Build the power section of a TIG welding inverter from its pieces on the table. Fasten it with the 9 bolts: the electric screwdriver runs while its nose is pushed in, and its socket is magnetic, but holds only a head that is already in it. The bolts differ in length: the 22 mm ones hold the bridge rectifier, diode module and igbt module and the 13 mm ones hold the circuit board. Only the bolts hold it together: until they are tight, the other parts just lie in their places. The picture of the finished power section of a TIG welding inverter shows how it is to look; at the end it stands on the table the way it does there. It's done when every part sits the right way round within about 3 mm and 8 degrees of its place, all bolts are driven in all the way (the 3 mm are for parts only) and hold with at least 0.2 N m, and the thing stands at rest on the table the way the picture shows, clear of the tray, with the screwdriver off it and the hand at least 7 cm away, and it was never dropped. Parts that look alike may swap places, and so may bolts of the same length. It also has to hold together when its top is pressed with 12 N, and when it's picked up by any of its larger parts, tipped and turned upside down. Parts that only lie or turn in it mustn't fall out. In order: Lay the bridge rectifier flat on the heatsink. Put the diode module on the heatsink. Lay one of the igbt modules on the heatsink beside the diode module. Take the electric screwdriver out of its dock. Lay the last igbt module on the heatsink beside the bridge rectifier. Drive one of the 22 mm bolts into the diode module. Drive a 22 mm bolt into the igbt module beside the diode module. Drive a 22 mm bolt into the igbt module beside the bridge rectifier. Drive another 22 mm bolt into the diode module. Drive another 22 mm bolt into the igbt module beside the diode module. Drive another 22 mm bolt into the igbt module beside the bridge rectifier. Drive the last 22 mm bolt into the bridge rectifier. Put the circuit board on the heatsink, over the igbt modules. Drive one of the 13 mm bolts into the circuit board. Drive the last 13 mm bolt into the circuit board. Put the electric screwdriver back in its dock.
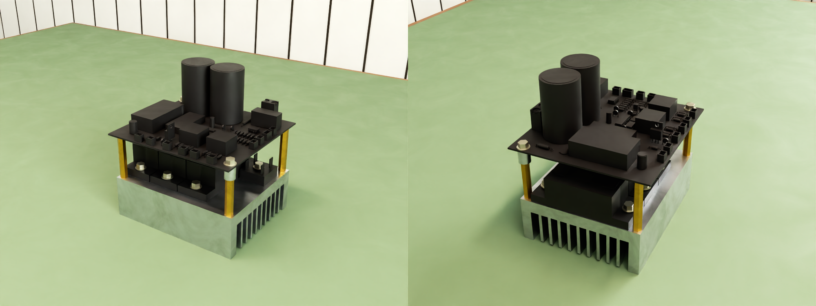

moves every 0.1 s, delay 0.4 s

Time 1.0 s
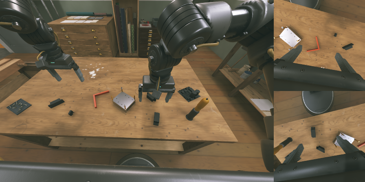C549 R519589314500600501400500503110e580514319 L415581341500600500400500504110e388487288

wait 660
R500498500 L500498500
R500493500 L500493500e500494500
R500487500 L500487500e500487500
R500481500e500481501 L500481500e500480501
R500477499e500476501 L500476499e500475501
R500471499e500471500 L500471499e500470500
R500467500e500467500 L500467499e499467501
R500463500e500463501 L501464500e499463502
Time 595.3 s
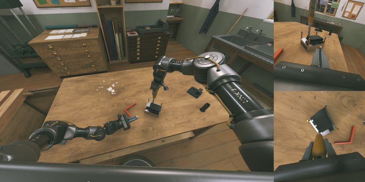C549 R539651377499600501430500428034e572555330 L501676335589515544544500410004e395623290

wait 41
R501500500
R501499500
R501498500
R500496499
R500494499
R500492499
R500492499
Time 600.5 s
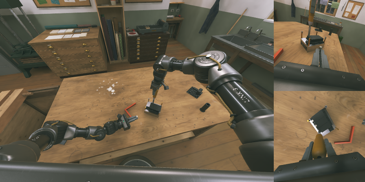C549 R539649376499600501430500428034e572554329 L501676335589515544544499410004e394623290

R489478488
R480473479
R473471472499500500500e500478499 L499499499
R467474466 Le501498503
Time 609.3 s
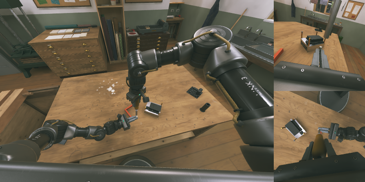C549 R499625333499600501430500428034e557534327 L501676335589515544544499410004e395623291

R501513503
R500509501
R500506500
R500504499500499500500
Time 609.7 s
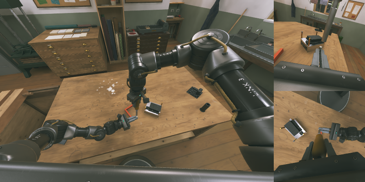C549 R500629335499600501430500428034e557537328 L501676335589515544544499410004e395623291

R500503499500498500500
R501502499500495500500
R501501500500488500500
R500500500500481500500e498494499
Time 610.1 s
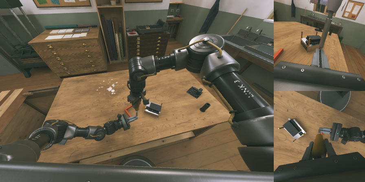C549 R500633335499600501431500428034e557540328 L501676335589515544544499410004e395623291

R500500499500476500500
R500500499500475500500
R500500499500474500500
R500499499500474500500
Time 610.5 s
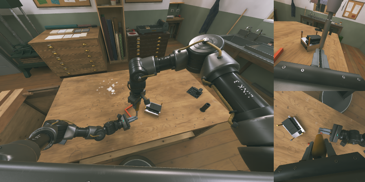C549 R500633335499600501439500421034e557540328 L501676335589516544544499410004e395623291

R500499499500474499500e495491498
R500499500500474499500
R500499500500475499500
R500499499500475499500
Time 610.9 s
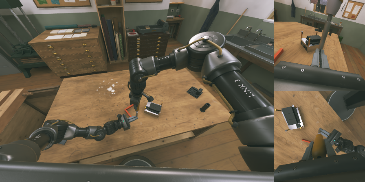C549 R500634335498600500470500405034e556538328 L501676335589515544544499410004e395623291

R500499499500475500500
R501498499500475500500
R501498499500476500500e496491498
R500499499500478499500
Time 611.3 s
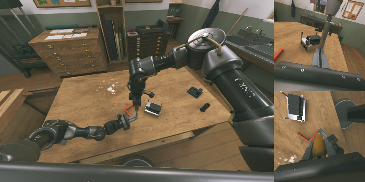C549 R500634335499600500505500400034e555536327 L501676335589515544544499410004e395623291

R500499500500485499500
R500500500500492499500 L500500500
hold
hold
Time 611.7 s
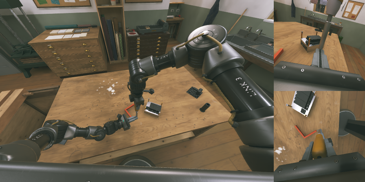C549 R500634335499600500537500407034e554534327 L501676335589515544544500410004e395623291

hold
hold
hold
hold
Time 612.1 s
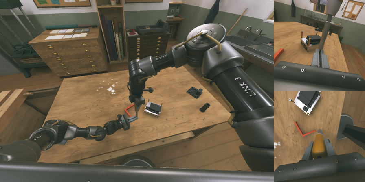C549 R500635335499600499547500412034e553533326 L501676335589515544544499410004e395623291

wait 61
L500500500500500500515
L500500500500500500507
hold
hold
hold
hold
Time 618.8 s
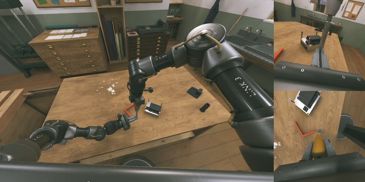C549 R500635335499600500547500412034e553533327 L501676335589515544544499410004e395623291

L498500498
L496499497
R500498499500500501500 L490498494499500500500
R500497500 L482497493497500500500
R505497501500503500500 L472498491492499499500
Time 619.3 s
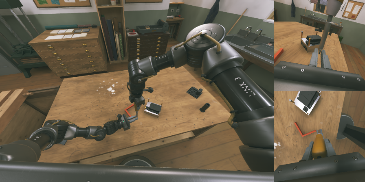C549 R500635335500600499547500412034e553533326 L501676335589515544544499410011e395623291

R512497503500509500500 L462500491485497497500
R522499507500517500500 L453503490477496496500
R532501512500525500500 L447506490470495496500
R542504515500531500500 L445507490466494496500
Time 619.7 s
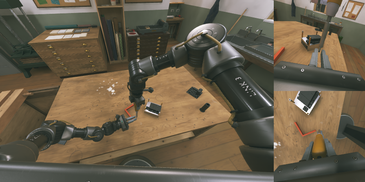C549 R500635335499600499547500412034e553533326 L497676333589516544545498410011e391621290

R549506516500536500500e544507501 L444508490464493495500
R551507517500538500500 L444506491464492495503
R550508517500538499500 L444504491465491496500
R548509517500537499500 L444504491465489497500
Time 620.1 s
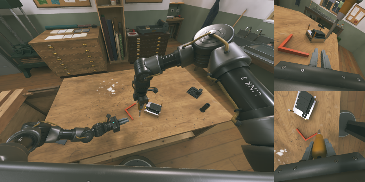C549 R508634337499600500528500404034e561534328 L480677330587525542548471417011e378614285

R547510517500536500500 L443507490466488498496
R543511515500532500500e533511494 L441508489466487498500e478473488
R535511512500526500500 L441507490466486499500
R523509508500518500500 L440506492466485499500
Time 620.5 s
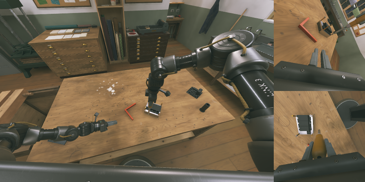C549 R527638344499600500478500403034e579538327 L457679326585539536553434447012e364603279

R512506504501510500500 L440507494467483500500
R505504501 L439508494468482501500
R501501500500501500500 L440507494469481501500
L440506493469481502500
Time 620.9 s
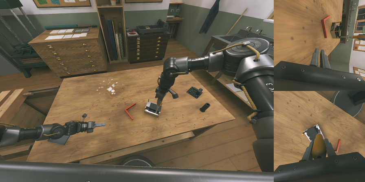C549 R544642350499600500438500422034e592542325 L434682322580552530556418493007e355592273

L441507492469480503500
L442507490470479503500
L442507490471477504500
L441506490472476505500
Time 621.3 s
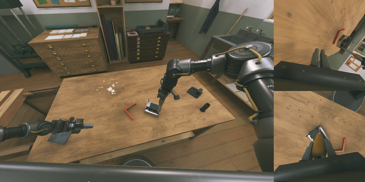C549 R547644351499600501431500428034e595545324 L410684320573564522552426542007e350584269

L442506490473476506500
L446505490475477506500
L451505490477479506500
L461504492481483505500
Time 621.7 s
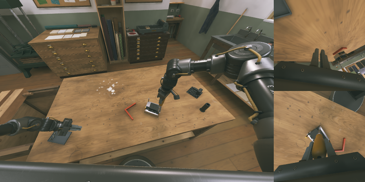C549 R547644351499600501431500428034e594545324 L387687316566574514536453581007e349581268

L473503495487488504500
L485502497492494503500
hold
L499500500499500500500
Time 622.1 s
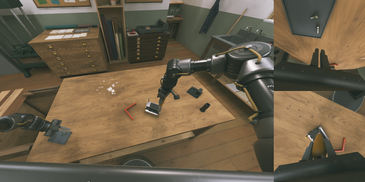C549 R547644351499600501431500428034e595545324 L365689312556582506508487599007e350581270

hold
hold
hold
hold
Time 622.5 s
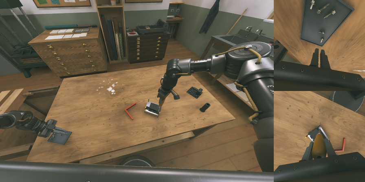C549 R547644351499600501431500428034e595545324 L357690311553585501497500600007e352583274

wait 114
L500500499500500500503
L500501500500500501500
R501500500 L500503500500500502500
R502502500 L500505500500500503500
R502504500 L500507500500500505500e498496499
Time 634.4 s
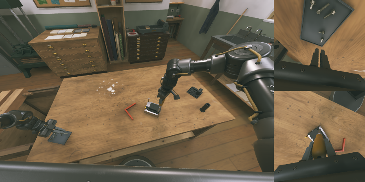C549 R547644351499600501431500428034e594545324 L357690311553585501497500600007e352583274

R501503500 L500507500500500505500
R500502499 L501507500500500505500
R500502499 L500507500500499505500
R500504499 L500507500500500505500
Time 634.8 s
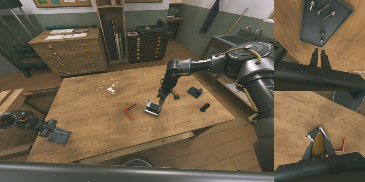C549 R547645351499600501431500428034e595545324 L357691311551586501497500600010e352583274

R501505499 L500507500500500505500
R501505499 L500507500500500505500
R501504500 L500507499500500505500
R500503500 L500507499
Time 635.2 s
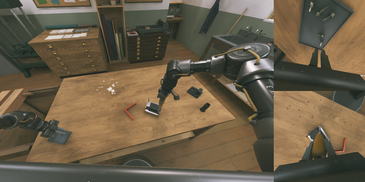C549 R548646351499600501431500428034e595546324 L357693311545589501497500600010e351582274

L499506499500500502500
L499506500
L500505501
L500505501
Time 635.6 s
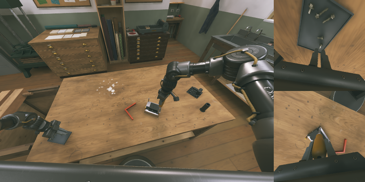C549 R548648351499600501431500428034e595547325 L357696311539592501497500600010e351582274

L500504500
L500504499
hold
hold
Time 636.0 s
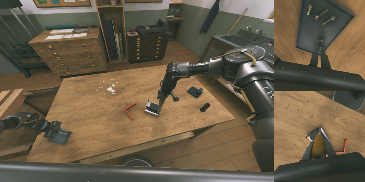C549 R548649351499600501431500428034e595548325 L357699311537593501497500600010e352584274

L500500500
hold
hold
hold
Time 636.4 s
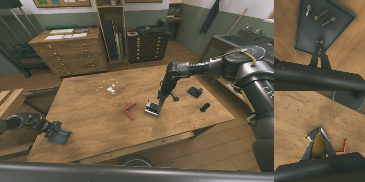C549 R548649351499600501431500428034e594548325 L357700311537593501497500600010e353585275

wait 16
R499500500
R499502500 L500501499
R499504500
R499505500 L500501499500500500490
R498505500
hold
hold
hold
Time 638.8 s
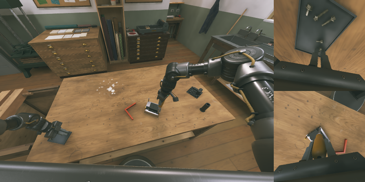C549 R547649352499600501431500428034e594549325 L357700311537593501497500600010e353585275

R500503500
R501503499
R501504500
R501504500 L500500501
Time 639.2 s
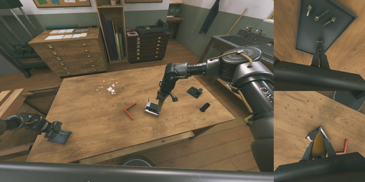C549 R547650352500600501431500428034e593549326 L357700311537593501497500600004e353585275

R501503501 L500497501
R501503501 L500491501
R501503501 L501481500
R500504501 L504473499501501500500
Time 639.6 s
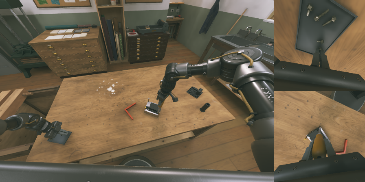C549 R547650352499600501431500428034e594549325 L357700311537593501497500600004e353585275

L514472501505507499500
L528476506509514497500
L543483510514521496500
L553489511517526496500
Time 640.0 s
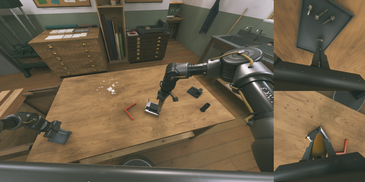C549 R548650352499600500431499428034e594549325 L357697311537593501497500600004e351582274

R501504501 L560493509519528495500
L561495508519528495500
R501504500 L561496510520527496500
L561496513521527497500
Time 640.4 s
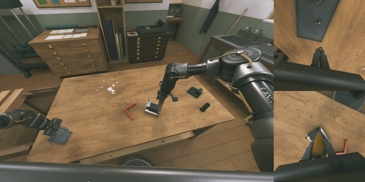C549 R547650352499600500431500428034e593550326 L367687313540592505513489598004e347575269

R500504500 L560497512521526498500e507508513
L560497510522526499500
L560496509523526499500
L559495508523525499500
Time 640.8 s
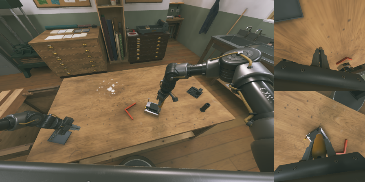C549 R547651352499600500431500428034e594550326 L390685317548587512547463580004e348576269

L560495509524525499500
R500503500 L561496510524524500500
R500504499 L560496511525523501500e518519521
L559495511526522501500
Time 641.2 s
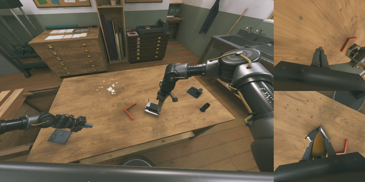C549 R547651352499600500431500428034e593550325 L414684321555581518570443544004e351580274

L558494509526522501500
L558494506526522502500
R501504500 L558494508527521503500
L558495509527520503500e529522522
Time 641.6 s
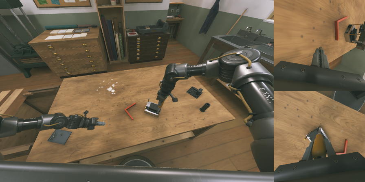C549 R547651352499600501431500428034e593550326 L438682325562574524577436498004e357588281

R501504500 L558496511528519503500
R501504500 L559496512529518504500
L559495512529517505500
L556494511528516505500
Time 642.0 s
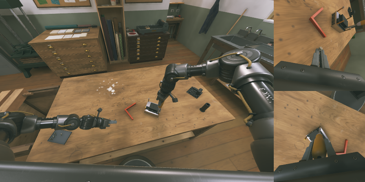C549 R547652352499600501431500428034e594550326 L461680328569566530571447453004e366596289

R500504499 L549493509524514504500e535513517
L537494506518511503500
L520496503510506502500
hold
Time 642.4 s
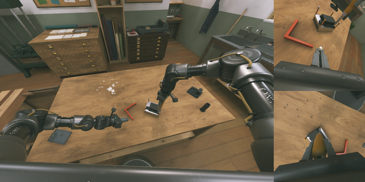C549 R547652352499600501431500428034e594550325 L484678332574558536557475422004e380605297

L500500500
hold
hold
hold
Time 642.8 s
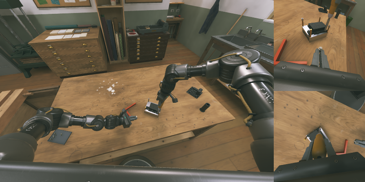C549 R547652352499600501431500428034e593551325 L500676335577551538544500410004e391610302

hold
hold
hold
hold
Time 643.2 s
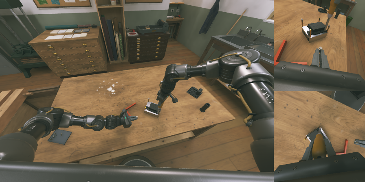C549 R547652352499600501431500428034e594551325 L500676335577551538544500410004e391610302

R501503500
R500501500
R500499500
R500498500
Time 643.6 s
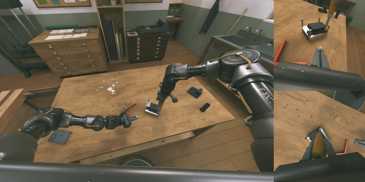C549 R547652352499600501431500428034e594551325 L500676335577551538544500410004e391610302

hold
hold
hold
hold
hold
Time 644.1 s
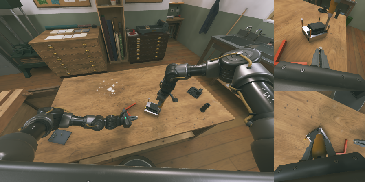C549 R547651352499600501431500428034e594550325 L500676334577551538544500410004e391610302

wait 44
R500500500
R500498500
R500497500
R500495500
R499493500
R499492500
R500493499
hold
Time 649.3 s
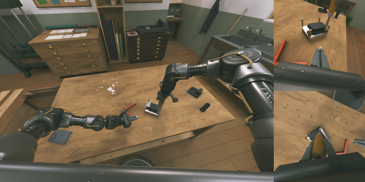C549 R547651351499600501431500428034e594550325 L500676334577551538544500410004e391610302

R499496499
R497493498
R489488496
R479482492
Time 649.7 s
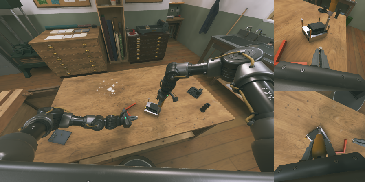C549 R547649352499600501431500428034e594549325 L500676334577551538544500410004e391610302

R467479488
R458478484e470486506
R450479481
R447478480
